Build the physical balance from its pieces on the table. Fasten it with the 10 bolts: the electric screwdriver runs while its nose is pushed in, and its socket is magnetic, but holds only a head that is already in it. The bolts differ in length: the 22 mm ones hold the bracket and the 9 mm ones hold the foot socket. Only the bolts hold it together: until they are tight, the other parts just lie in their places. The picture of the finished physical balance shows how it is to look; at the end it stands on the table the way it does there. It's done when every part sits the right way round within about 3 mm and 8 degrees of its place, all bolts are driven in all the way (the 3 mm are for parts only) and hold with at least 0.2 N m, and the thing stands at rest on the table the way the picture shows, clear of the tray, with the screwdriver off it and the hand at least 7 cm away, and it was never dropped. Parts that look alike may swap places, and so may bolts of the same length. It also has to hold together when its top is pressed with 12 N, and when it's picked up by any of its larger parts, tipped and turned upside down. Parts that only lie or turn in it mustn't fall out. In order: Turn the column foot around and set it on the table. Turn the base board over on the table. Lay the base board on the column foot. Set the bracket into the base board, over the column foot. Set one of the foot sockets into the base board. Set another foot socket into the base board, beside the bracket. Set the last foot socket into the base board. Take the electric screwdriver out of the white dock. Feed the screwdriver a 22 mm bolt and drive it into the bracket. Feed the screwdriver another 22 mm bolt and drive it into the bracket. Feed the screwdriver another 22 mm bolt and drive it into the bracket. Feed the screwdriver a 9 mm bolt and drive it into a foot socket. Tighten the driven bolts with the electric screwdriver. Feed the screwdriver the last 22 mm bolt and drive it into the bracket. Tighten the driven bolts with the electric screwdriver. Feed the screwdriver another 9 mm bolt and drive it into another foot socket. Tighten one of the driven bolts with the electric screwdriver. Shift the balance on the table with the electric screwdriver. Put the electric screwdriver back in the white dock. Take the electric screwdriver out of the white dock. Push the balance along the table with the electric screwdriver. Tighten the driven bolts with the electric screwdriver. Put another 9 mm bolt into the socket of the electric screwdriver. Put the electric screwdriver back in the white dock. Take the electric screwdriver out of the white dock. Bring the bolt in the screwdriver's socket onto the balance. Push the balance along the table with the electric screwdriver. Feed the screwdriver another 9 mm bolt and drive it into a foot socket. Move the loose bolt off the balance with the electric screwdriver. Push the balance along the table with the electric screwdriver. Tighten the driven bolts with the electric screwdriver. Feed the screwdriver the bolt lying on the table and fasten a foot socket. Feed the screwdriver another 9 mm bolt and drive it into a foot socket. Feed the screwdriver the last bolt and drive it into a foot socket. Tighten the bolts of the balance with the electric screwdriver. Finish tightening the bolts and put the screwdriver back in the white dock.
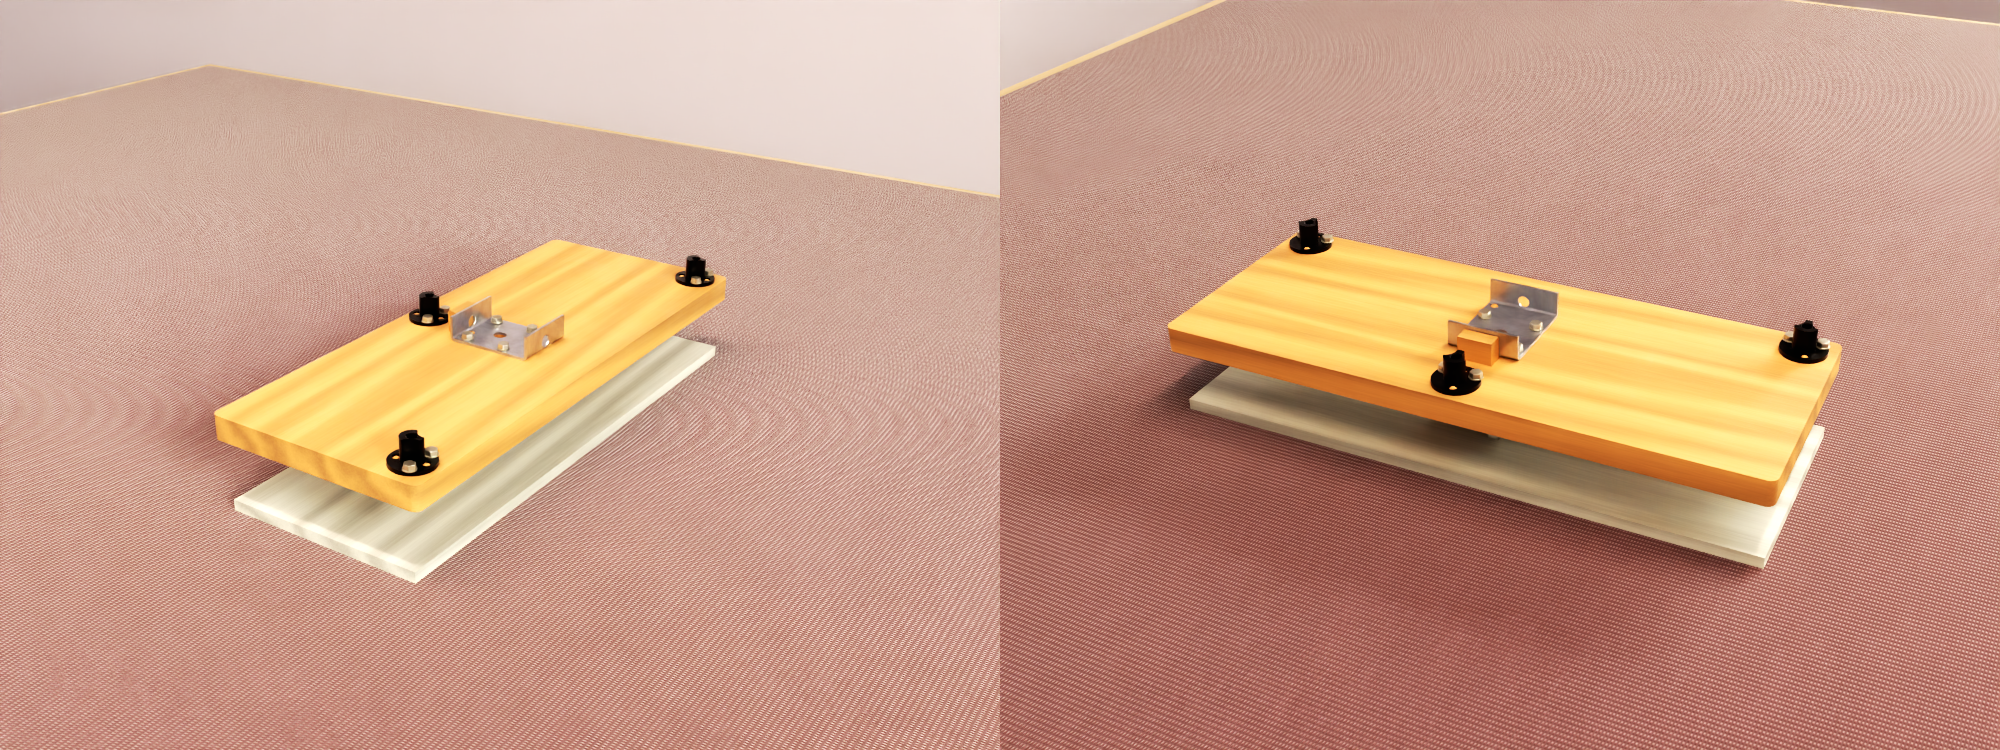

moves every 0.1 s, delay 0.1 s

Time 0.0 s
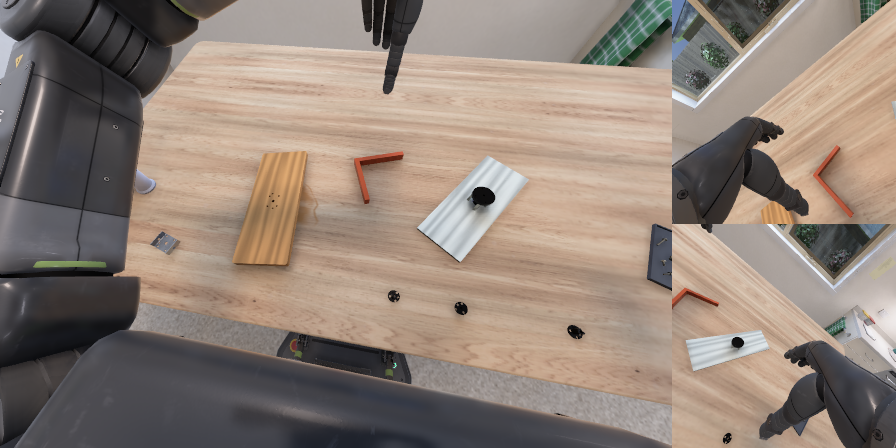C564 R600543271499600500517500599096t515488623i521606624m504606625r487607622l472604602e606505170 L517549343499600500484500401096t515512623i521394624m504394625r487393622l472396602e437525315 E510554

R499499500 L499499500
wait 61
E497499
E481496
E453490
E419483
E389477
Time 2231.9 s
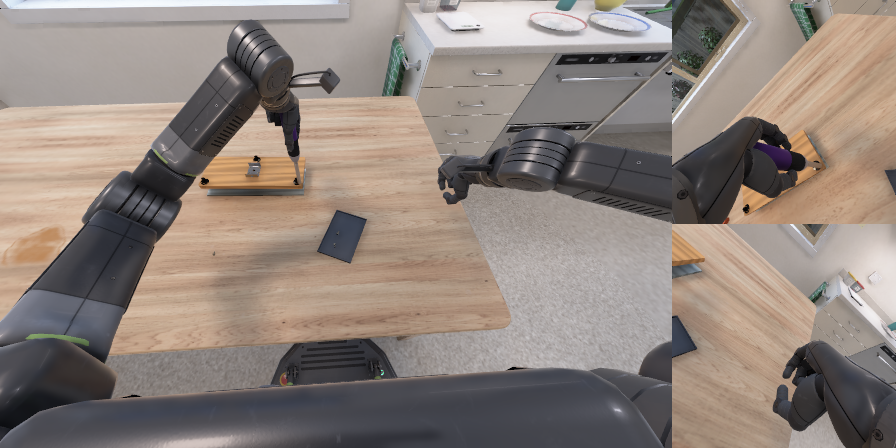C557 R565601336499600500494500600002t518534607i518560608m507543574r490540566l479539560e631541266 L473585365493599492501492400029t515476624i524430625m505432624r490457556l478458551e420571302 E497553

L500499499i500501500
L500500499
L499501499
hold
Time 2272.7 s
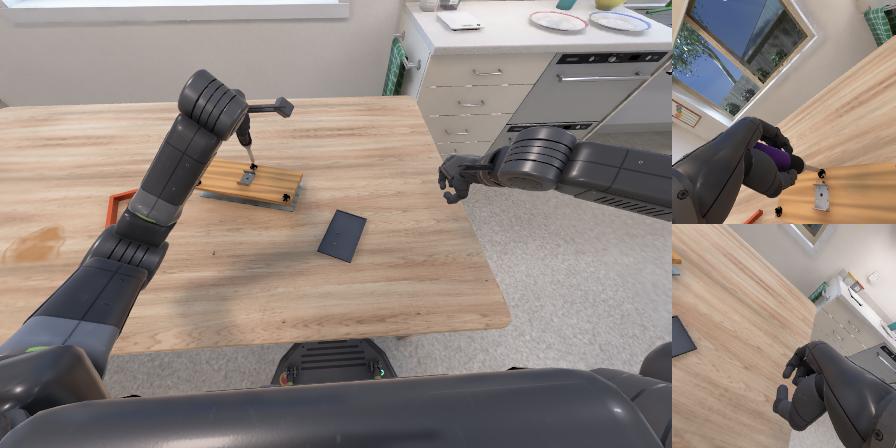C557 R566601336499600500494500600002t518534607i518560608m507543574r490540566l479539560e631541265 L446581367481594529521533408022t515474624i524438625m506435625r490457556l478458551e410588289 E497553

hold
hold
hold
hold
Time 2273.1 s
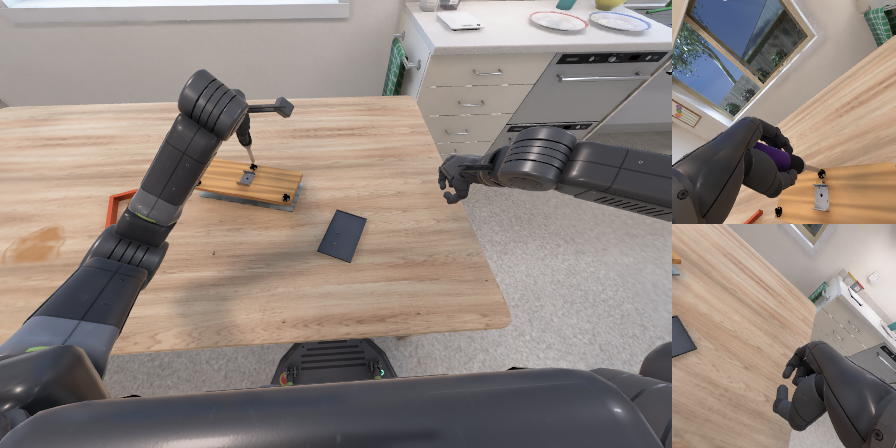C557 R566601336499600500494500600002t518534607i518560608m507543574r490540566l479539560e631541265 L446581367481594529521533408022t515474624i524438625m506435625r490457556l478458551e410588289 E497553

hold
Lm500512495
hold
hold
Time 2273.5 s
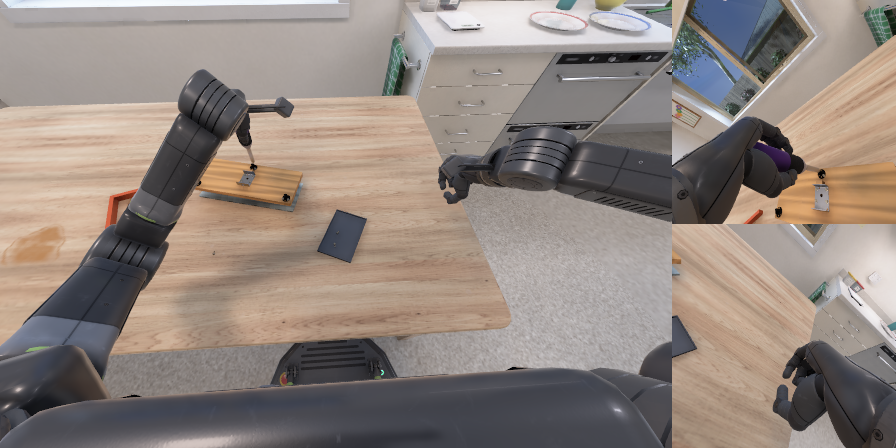C557 R566601336499600500494500600002t518534607i518560608m507543574r490540566l479539560e631541265 L446581367481594529521533408022t515474624i524438625m506435625r490457556l478458551e410588289 E497553

hold
hold
hold
L499498499
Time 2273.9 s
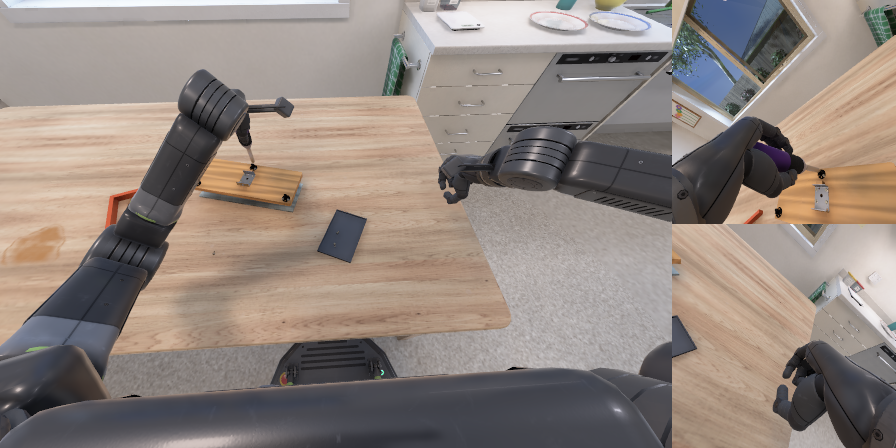C557 R566601336499600500494500600002t518534607i518560608m507543574r490540566l479539560e631541265 L446581367481594529521533408022t515474624i524438625m506435625r490457556l478458551e410588289 E497553

L497497500498500499500
L494496501494500497500
L490494503490499494500
L488493504487499492500
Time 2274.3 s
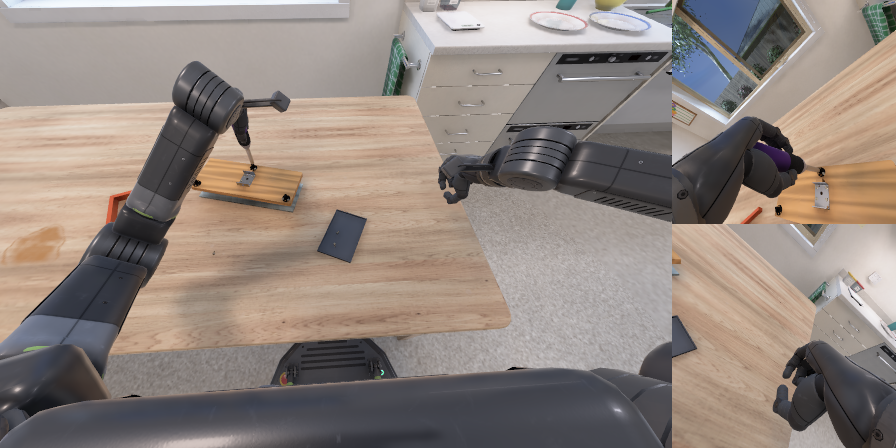C557 R566601336499600500494500600002t518534607i518560608m507543574r490540566l479539560e631541265 L444581368483596524522527406022t515474624i524438625m506435625r490457556l478458551e410587290 E497553

L486493504485499491500
L486495504485499491500
L488498503487499492500
L491501502491500495500
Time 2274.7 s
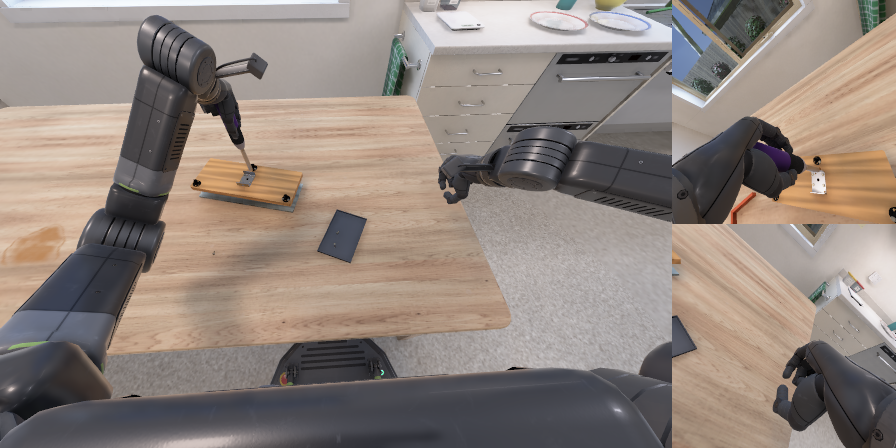C557 R566601336499600500494500600002t518534607i518560608m507543574r490540566l479539560e631541265 L439580369496600501526502403022t515474624i524438625m506435625r490457556l478458551e412581294 E497553

L495501500495500497500
L498501499
L499499498
hold
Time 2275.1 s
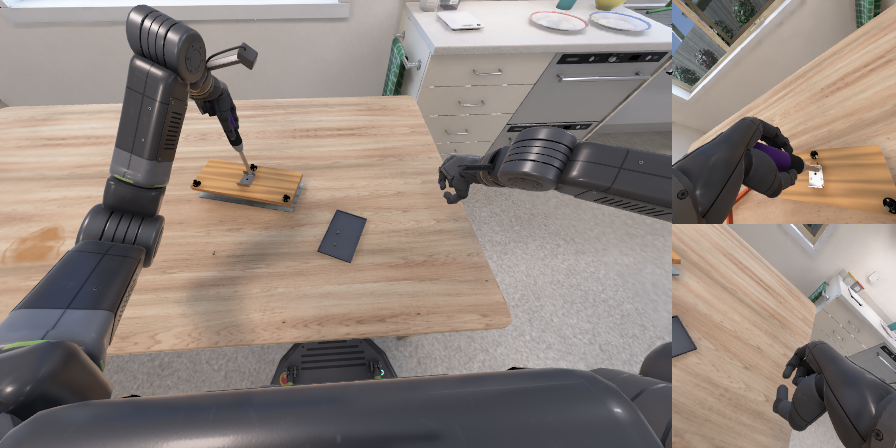C557 R566601336499600500494500600002t518534607i518560608m507543574r490540566l479539560e631541265 L438581369499600496526497403022t515474624i524438625m506435625r490457556l478458551e412580295 E497553

hold
hold
hold
Lm500513494
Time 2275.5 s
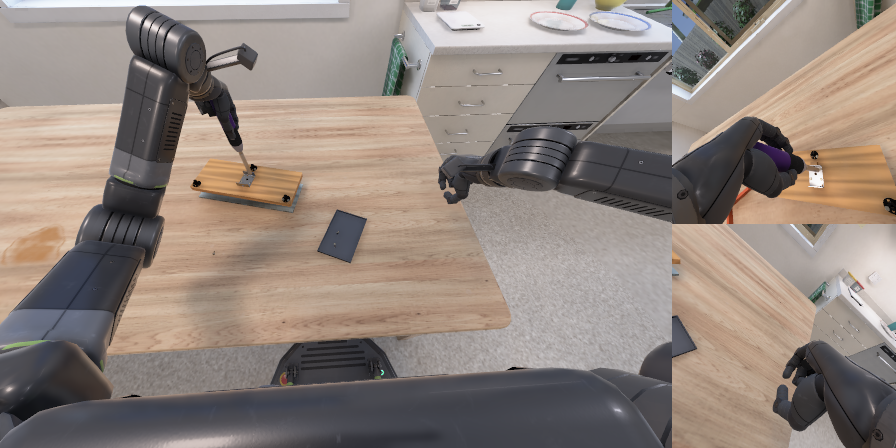C557 R566601336499600500494500600002t518534607i518560608m507543574r490540566l479539560e631541265 L438581369499600497526497403022t515474624i524438625m506435625r490457556l478458551e412580295 E497553

hold
hold
hold
hold
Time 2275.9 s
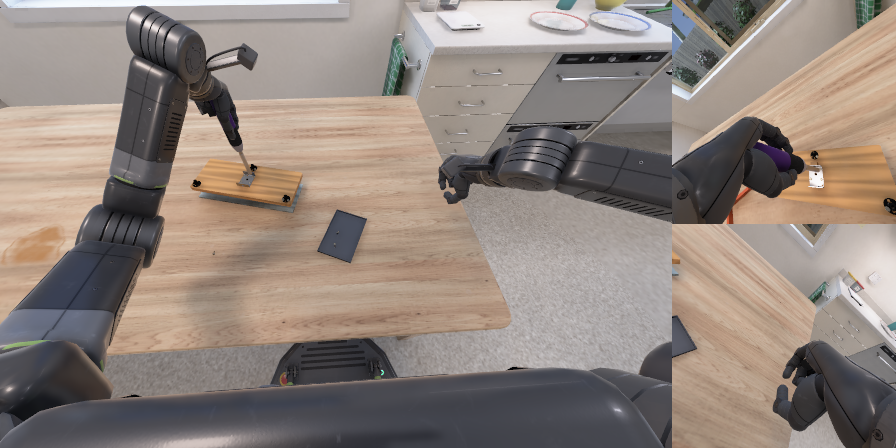C557 R566601336499600500494500600002t518534607i518560608m507543574r490540566l479539560e631541265 L438581369499600497526497403022t515474624i524438625m506435625r490457556l478458551e412580295 E497553

hold
hold
hold
hold
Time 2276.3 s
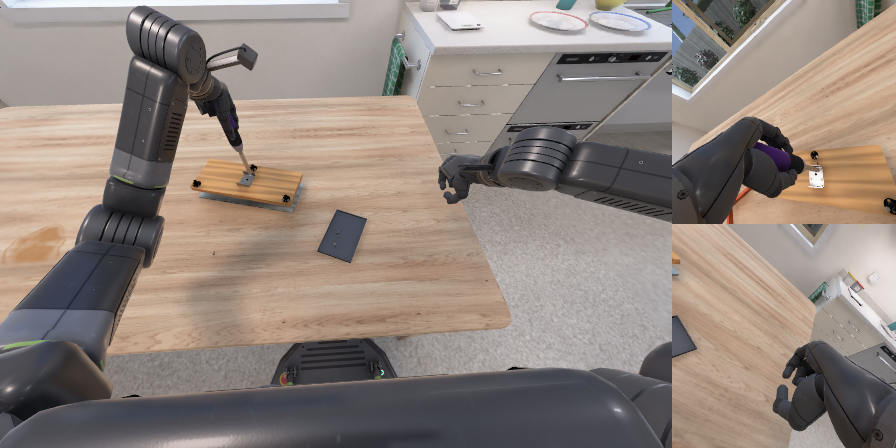C557 R566601336499600500494500600002t518534607i518560608m507543574r490540566l479539560e631541265 L438581369499600497526497403022t515474624i524438625m506435625r490457556l478458551e412580295 E497553

hold
hold
hold
hold
